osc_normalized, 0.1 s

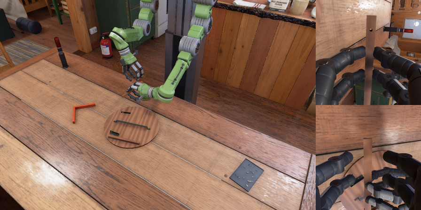R 440 -17 935, 0 40 -92, -1 92 40, 40, tips 18 -28 147, 18 28 146, -18 28 147, -18 -28 146. L 516 9 893, -1 -93 -36, -1 -36 93, 5, tips 18 12 146, 18 -9 147, -18 -10 146, -18 11 146. Base. Camera 1262 704 1710, -61 -42 -68, -56 83 0

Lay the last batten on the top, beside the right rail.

[0.002, -0.009, 0.020, 0.000, 0.000, 0.000, 0.37, 0.000, 0.000, 0.000, 0.000, 0.000, 0.000, 0.000, 0.000, 0.000, 0.000, 0.000, 0.000, 0.000, 0.000, 0.000, 0.000, 0.000, 0.000, 1.00, 0.000, 0.000, 0.000, 0.000, 0.000, 0.000, 0.000, 0.000, 0.000, 0.000, 0.000, 0.000, 0.000, 0.000, 0.000]
